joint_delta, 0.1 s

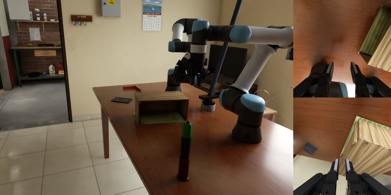R joints 60 -8 120 118 118 53, 257 -44 238, 46 -16 -87, -5 98 -21, 14. L joints 1 -31 119 88 90 9, 330 281 301, -1 0 -100, 15 -99 0, 39. Camera 963 1176 561, -36 -88 -31, -93 37 2

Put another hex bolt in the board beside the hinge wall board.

R446472517492517326505 L501500500500501501500
